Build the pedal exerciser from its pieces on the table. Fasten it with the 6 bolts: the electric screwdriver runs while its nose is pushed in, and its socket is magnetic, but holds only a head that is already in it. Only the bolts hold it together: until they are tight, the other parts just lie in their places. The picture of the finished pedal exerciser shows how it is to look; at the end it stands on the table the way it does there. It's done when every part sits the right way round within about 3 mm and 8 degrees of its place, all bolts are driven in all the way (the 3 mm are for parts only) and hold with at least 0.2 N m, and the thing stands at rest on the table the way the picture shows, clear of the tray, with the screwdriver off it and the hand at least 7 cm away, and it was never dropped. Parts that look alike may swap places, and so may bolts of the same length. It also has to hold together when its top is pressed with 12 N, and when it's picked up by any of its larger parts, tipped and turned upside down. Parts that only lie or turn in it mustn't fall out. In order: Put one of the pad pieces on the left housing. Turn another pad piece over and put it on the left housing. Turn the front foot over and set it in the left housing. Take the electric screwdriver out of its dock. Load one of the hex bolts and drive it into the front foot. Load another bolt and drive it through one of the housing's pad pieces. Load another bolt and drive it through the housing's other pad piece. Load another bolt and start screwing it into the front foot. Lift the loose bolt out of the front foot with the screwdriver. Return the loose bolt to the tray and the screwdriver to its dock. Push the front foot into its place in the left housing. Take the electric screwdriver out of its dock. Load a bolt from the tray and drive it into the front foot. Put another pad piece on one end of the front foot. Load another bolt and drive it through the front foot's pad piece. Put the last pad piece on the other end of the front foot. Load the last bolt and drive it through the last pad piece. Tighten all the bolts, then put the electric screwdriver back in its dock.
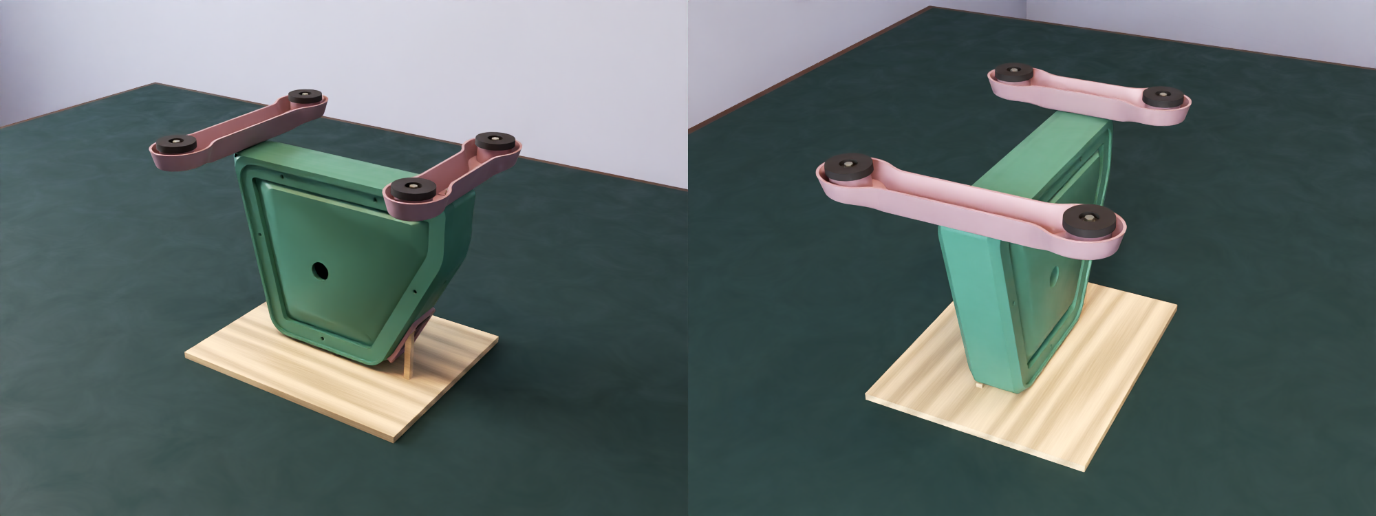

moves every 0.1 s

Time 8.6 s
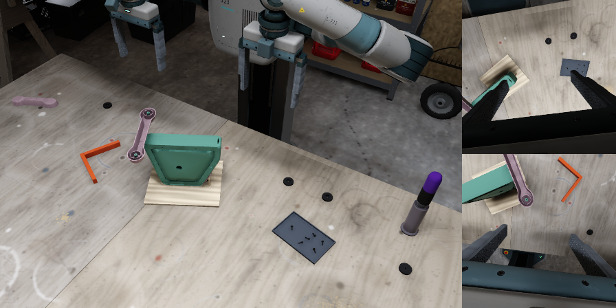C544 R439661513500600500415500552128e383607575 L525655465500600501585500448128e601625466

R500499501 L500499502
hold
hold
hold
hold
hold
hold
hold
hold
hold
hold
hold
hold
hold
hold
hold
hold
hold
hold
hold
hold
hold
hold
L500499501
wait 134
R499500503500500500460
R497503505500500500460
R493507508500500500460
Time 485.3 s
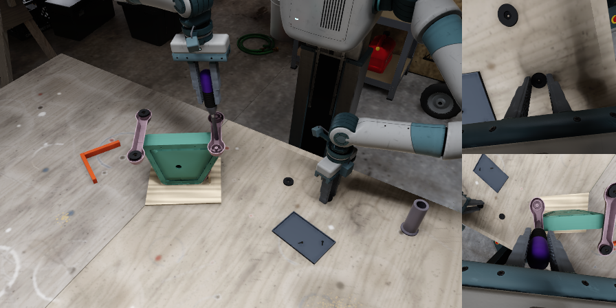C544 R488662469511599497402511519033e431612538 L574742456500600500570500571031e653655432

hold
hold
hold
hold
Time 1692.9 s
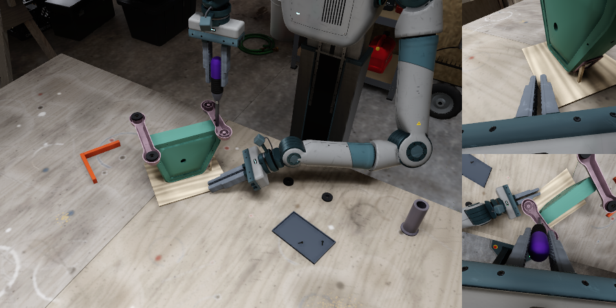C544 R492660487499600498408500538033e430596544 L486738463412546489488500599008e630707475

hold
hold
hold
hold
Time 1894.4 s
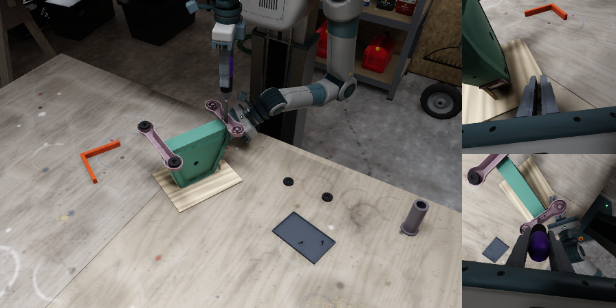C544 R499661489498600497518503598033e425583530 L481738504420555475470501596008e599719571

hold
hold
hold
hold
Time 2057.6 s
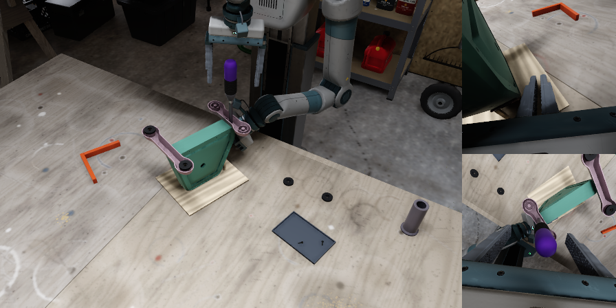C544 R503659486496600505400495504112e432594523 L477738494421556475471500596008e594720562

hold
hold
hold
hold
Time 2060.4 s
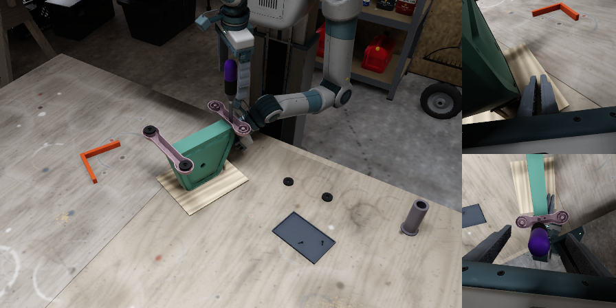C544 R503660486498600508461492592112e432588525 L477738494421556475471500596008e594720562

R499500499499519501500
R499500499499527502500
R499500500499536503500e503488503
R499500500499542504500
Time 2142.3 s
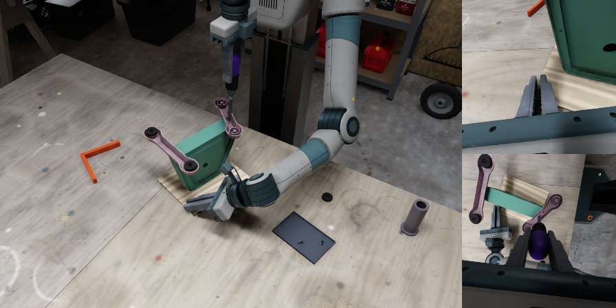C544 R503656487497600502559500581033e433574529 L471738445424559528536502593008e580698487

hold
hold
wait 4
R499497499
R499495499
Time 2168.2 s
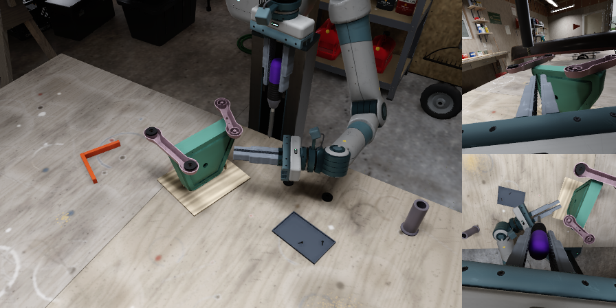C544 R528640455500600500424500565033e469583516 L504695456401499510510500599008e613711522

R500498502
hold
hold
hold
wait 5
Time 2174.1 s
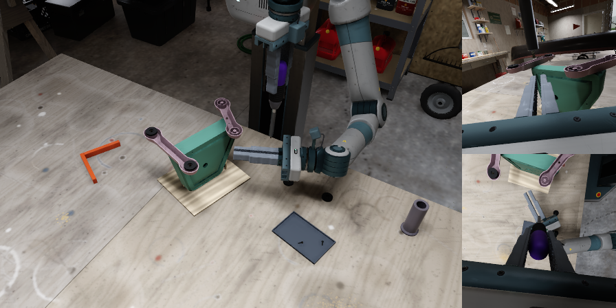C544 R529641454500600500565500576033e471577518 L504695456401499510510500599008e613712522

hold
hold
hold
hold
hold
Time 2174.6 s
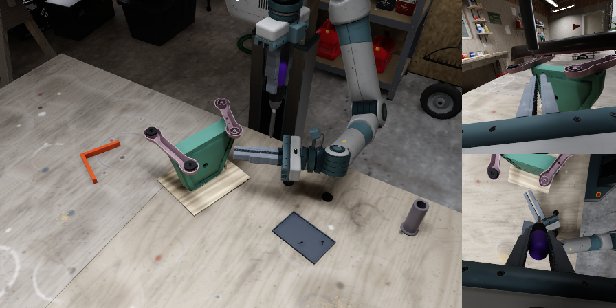C544 R529641454500600500565501576033e471577518 L504695456401499510510500599008e613712522

hold
hold
hold
hold
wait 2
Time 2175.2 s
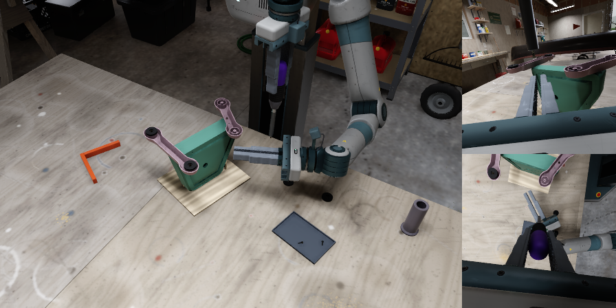C544 R529641454500600500565500576033e471577518 L504695456401499510510500599008e613712522

hold
hold
hold
hold
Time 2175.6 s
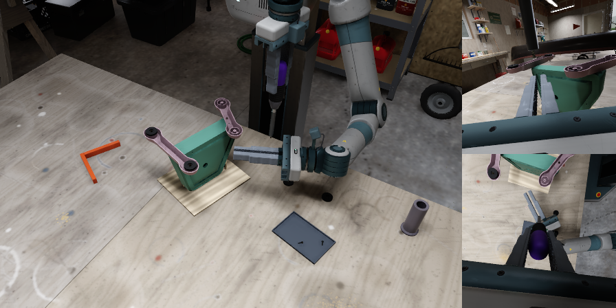C544 R529641454500600500565500576033e471577518 L504695456401499510510500599008e613712522

hold
hold
hold
hold
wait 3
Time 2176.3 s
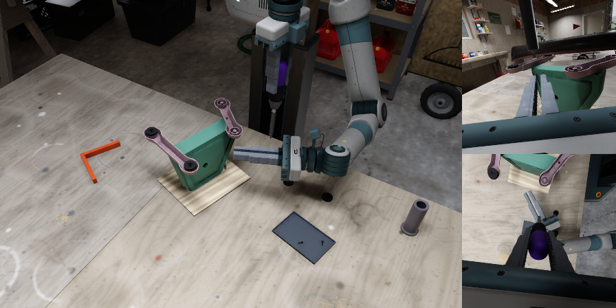C544 R529641454500600500565500576033e471577518 L504695456401499510510500599008e613712522

hold
hold
hold
hold
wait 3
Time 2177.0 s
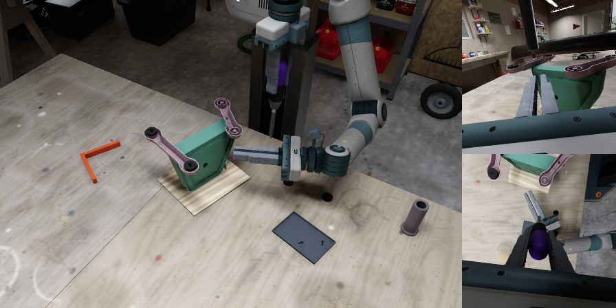C544 R529641454500600500565500576033e471577518 L504695456401499510510500599008e613712522

hold
hold
hold
hold
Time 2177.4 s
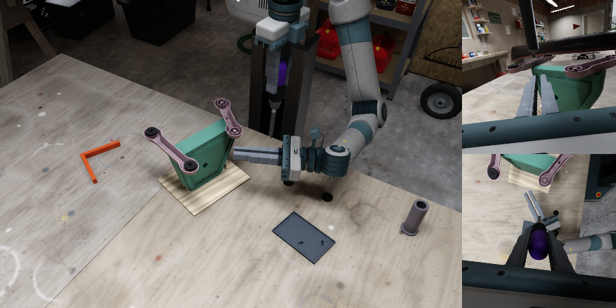C544 R529641454500600500565500576033e471577518 L504695456401499510510500599008e613712522

hold
hold
hold
hold
hold
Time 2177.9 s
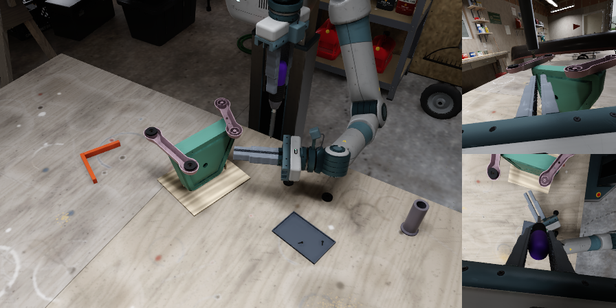C544 R529641454500600500565500576033e471577518 L504695456401499510510500599008e613712522

hold
hold
hold
hold
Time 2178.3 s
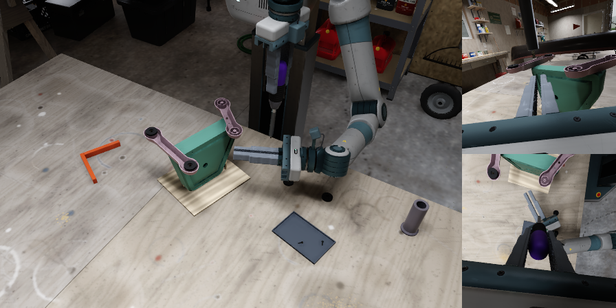C544 R529641454500600500565500576033e471577518 L504695456401499510510500599008e613712522

hold
hold
hold
hold
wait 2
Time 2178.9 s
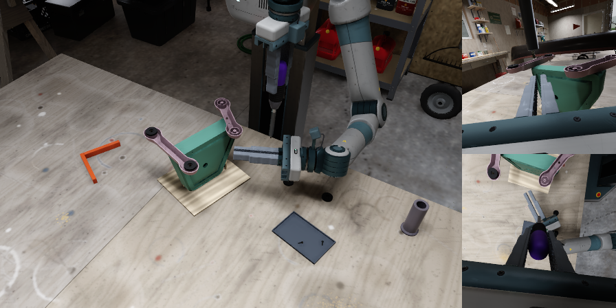C544 R529641454500600500565500576033e471577518 L504695456401499510510500599008e613712522

hold
hold
hold
hold
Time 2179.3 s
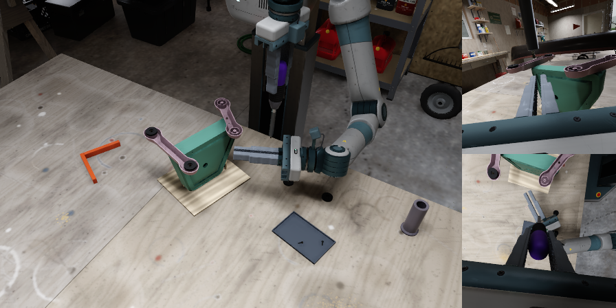C544 R529641454500600500565500576033e471577518 L504695456401499510510500599008e613712522

hold
hold
hold
hold
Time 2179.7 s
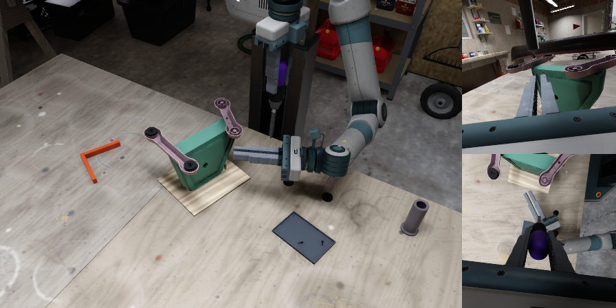C544 R529641454500600500565500576033e471577518 L504695456401499510510500599008e613712522

hold
hold
hold
hold
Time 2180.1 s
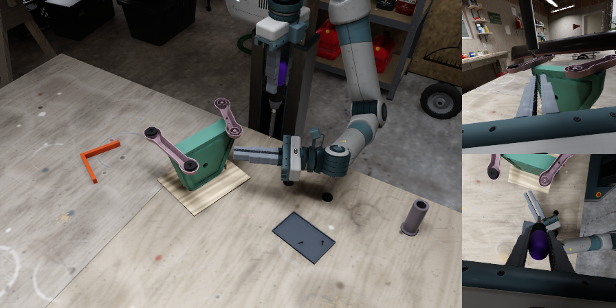C544 R529641454500600500565500576033e471577518 L504695456401499510510500599008e613712522

hold
hold
hold
hold
hold
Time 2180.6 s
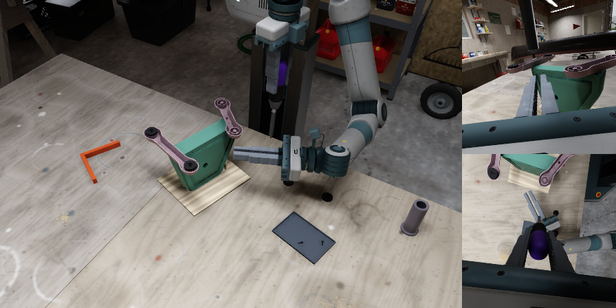C544 R529641454500600500565500576033e471577518 L504695456401499510510500599008e613712522

hold
hold
hold
hold
R500498502500499500500
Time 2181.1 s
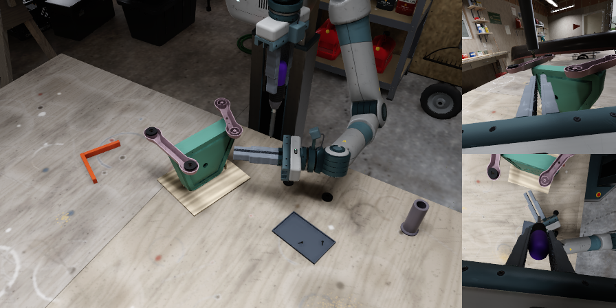C544 R529641454500600500565500576033e471577518 L504695456401499510510500599008e613712522

R500499502500497500500 L502498501
R500499502500492500500 L504497501500501499500
R500499503500485500500 L508495501500503499500
R501498503500477500500 L512494500499504499500
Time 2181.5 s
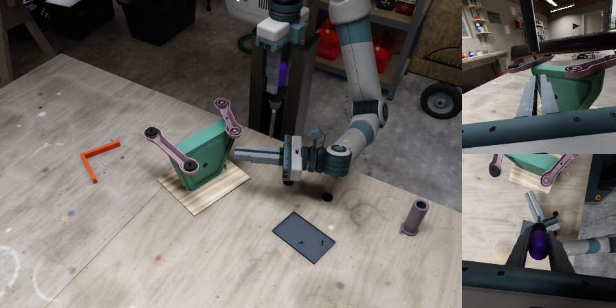C544 R529641455500600500560500580033e471577518 L505695456401500511511500599008e614711521

R501498502500469500500 L516492500499505499500
R501498501500463500500 L519491500499506498500
R502498501500459500500 L522490500500507498500
R502498502500457500500 L523490500500508498500
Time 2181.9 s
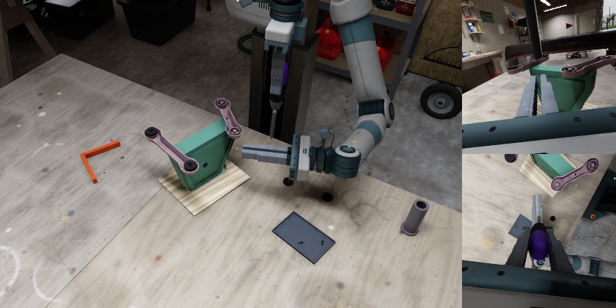C544 R529641454500600500527500596033e471579517 L510693456401502517517500599008e618708517

R502498502500456500500 L524491501500508499500
R502497502500456500500 L523491501499508499500
R501497502500456500500 L523490502499507499500
R501498502500456500500 L522489501499507499500
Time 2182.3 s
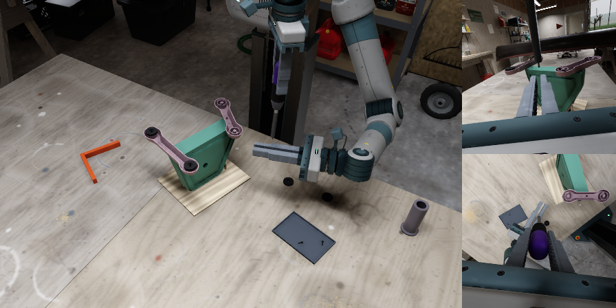C544 R530641454500600500480500598033e471581516 L518690456403503525525500597008e622705513

R501499502500457500500 L523489501500507499500
R502500502500459500500 L521490500500507500500
R501499502500464500500 L519491500500507500500
R501498502500471500500 L515493501
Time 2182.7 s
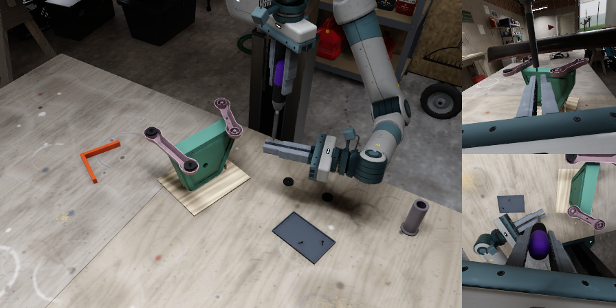C544 R531641454500600500439500579033e472583516 L525687455405503532532500595008e625701509

R500497502500479500500 L511494501500504500500
R500497502500487500500 L507495502
hold
R500498502499497500500
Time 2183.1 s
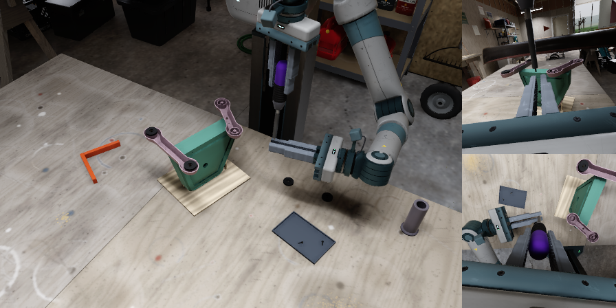C544 R531641454500600500425500566033e472584515 L528686455406503535535500594008e627699508

hold
hold
hold
hold
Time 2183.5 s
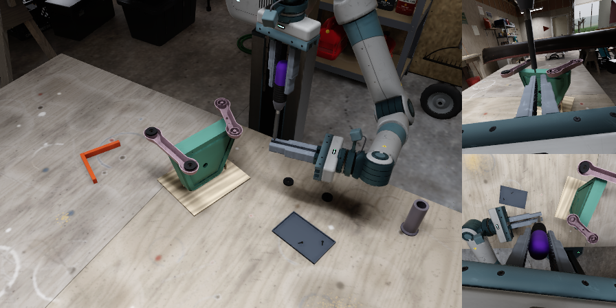C544 R531641454500600499424500565033e471584516 L528686455407503535535500593008e627699507

hold
hold
hold
hold
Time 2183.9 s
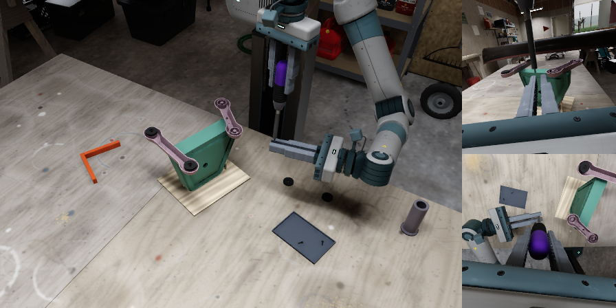C544 R531641454500600499424500566033e471584516 L528686455407503535535500593008e627699507

hold
hold
hold
hold
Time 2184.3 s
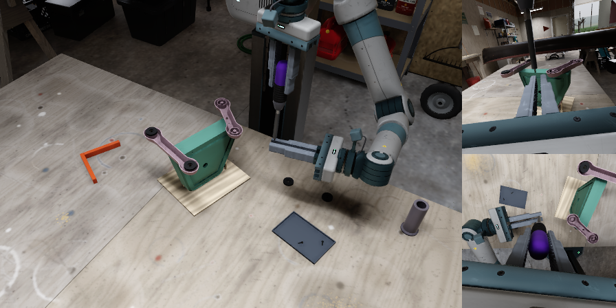C544 R531641454500600499424500566033e471584516 L528686455407503535535500593008e627699507

hold
hold
hold
hold
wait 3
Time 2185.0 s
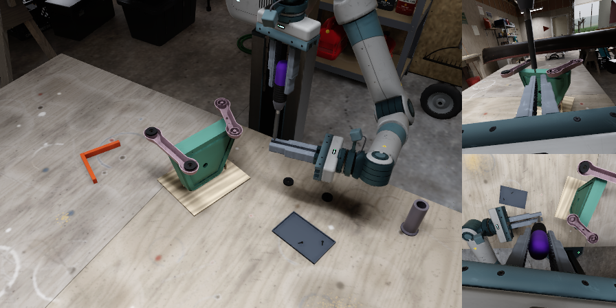C544 R531641454500600499424500566033e471584516 L528686455407503535535500593008e627699507

hold
hold
hold
hold
hold
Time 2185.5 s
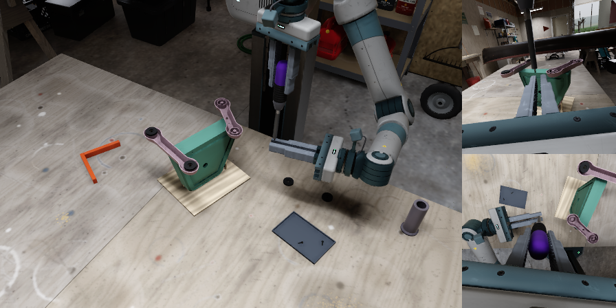C544 R531641454500600499424500566033e471584516 L528686455407503535535500593008e627699507

hold
hold
hold
hold
hold
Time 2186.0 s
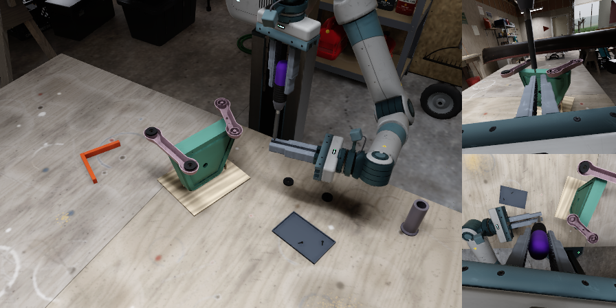C544 R531641454500600499424500566033e471584516 L528686455407503535535500593008e627699507

hold
hold
hold
hold
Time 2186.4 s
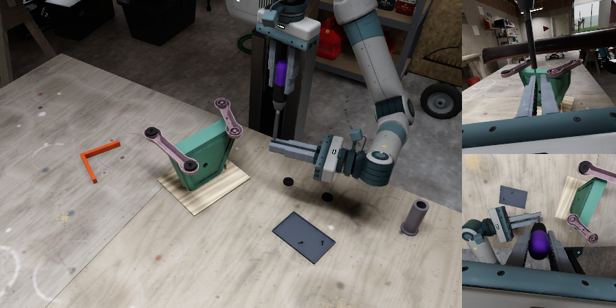C544 R531641454500600499424500566033e471584516 L528686455407503535535500593008e627699507

hold
hold
hold
hold
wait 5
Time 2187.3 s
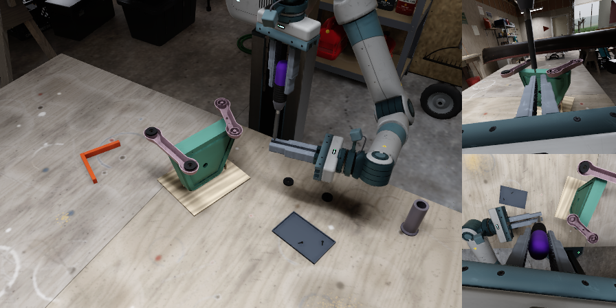C544 R531641454500600499424500566033e471584516 L528686455407503535535500593008e627699507

hold
hold
hold
hold
hold
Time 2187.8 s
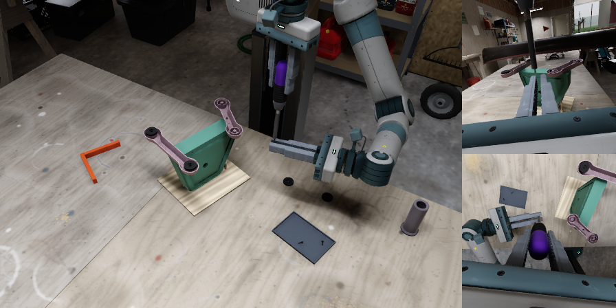C544 R531641454500600499424500566033e471584516 L528686455407503535535500593008e627699507

hold
hold
hold
hold
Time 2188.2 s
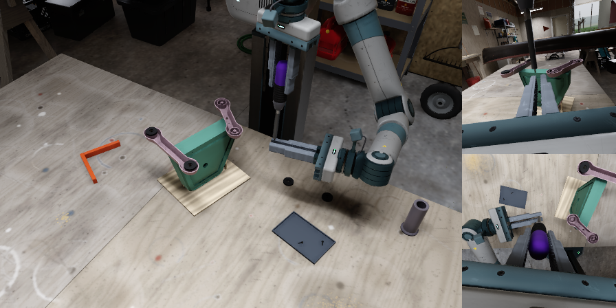C544 R531641454500600499424500566033e471584516 L528686455407503535535500593008e627699507

hold
hold
hold
hold
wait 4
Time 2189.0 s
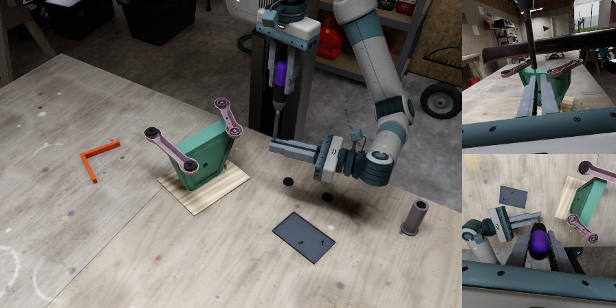C544 R531641454500600499424500566033e471584516 L528686455407503535535500593008e627699507

hold
hold
hold
hold
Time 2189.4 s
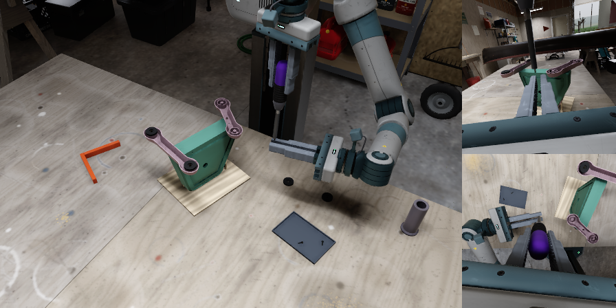C544 R531641454500600499424500566033e471584516 L528686455407503535535500593008e627699507

hold
hold
R499499503
R500500503
R500501504
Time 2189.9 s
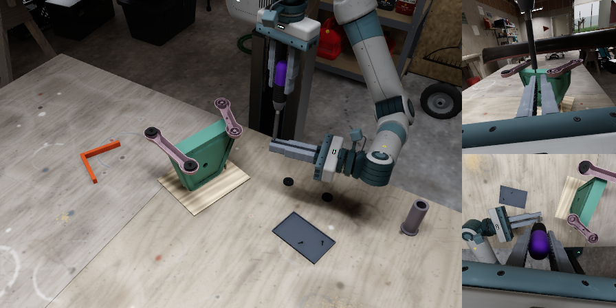C544 R531641455500600499424500566033e471584516 L528686455407503535535500593008e627699507

R500502504
R500502504
R500502504
hold
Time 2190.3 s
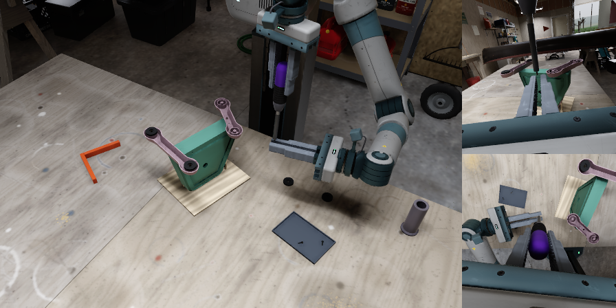C544 R531643455500600499425500566033e471584515 L528686455407503535535500593008e627699507

hold
hold
hold
hold
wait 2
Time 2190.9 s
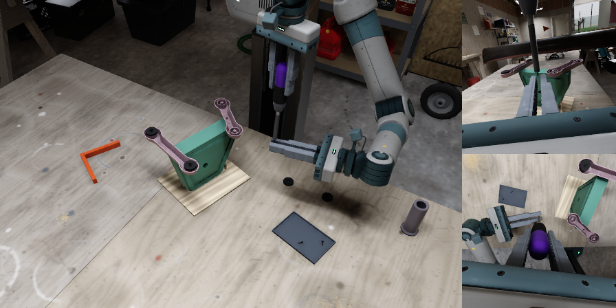C544 R531643455500600499424500566033e470584515 L528686455407503535535500593008e627699507

hold
hold
hold
hold
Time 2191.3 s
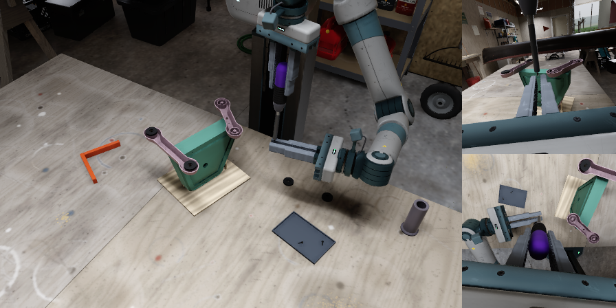C544 R531643455500600499424500566033e471584515 L528686455407503535535500593008e627699507

hold
hold
hold
hold
hold
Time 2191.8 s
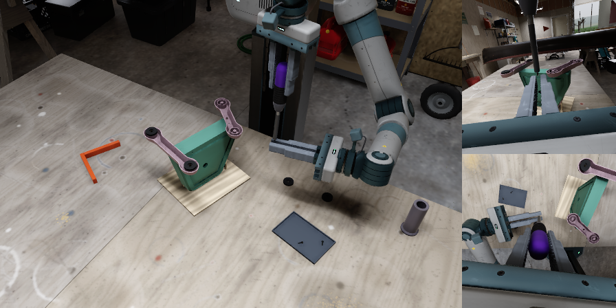C544 R531643455500600499424500566033e471584515 L528686455407503535535500593008e627699507

hold
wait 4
R499499502
R500501502
R500502502
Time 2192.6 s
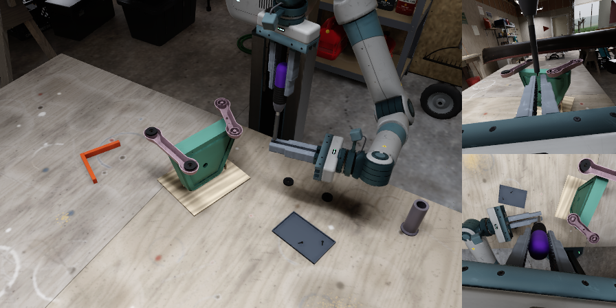C544 R531643455500600499424500566033e470585515 L528686455407503535535500593008e627699507

R500503502
R500503502
R500502502
R499501502
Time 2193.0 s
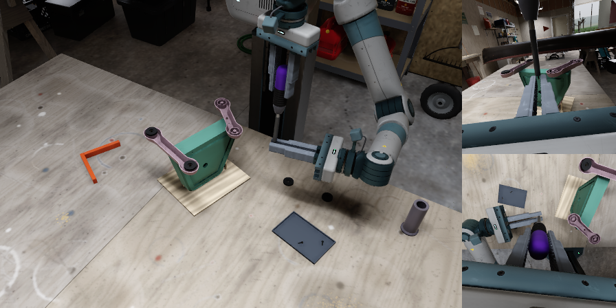C544 R531645455500600500424500566033e470585515 L528686455407503535535500593008e627699507

hold
hold
R500498502
hold
hold
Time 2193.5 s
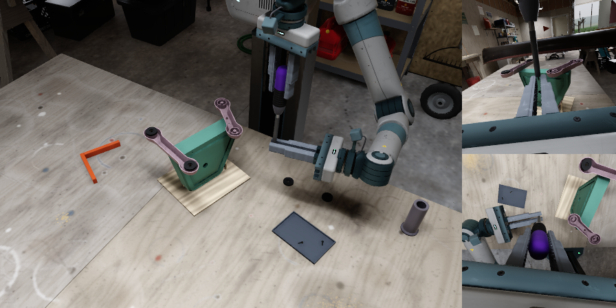C544 R531645455500600499424500566033e470586515 L528686455407503535535500593008e627699507

hold
hold
hold
hold
